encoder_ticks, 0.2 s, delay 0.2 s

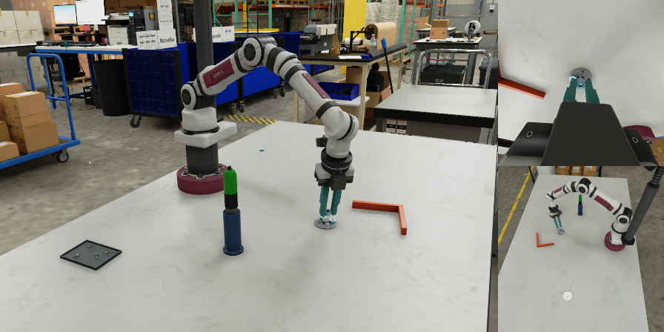R joints 16 57 70 -11 79 7, 450 -84 50, -16 24 -96, -78 -63 -2, 17. Camera 748 -943 504, -49 80 -35, 86 51 -3
2232,2700,2839,1925,2947,2124,17

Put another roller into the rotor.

2244,2738,2807,1924,2937,2161,0
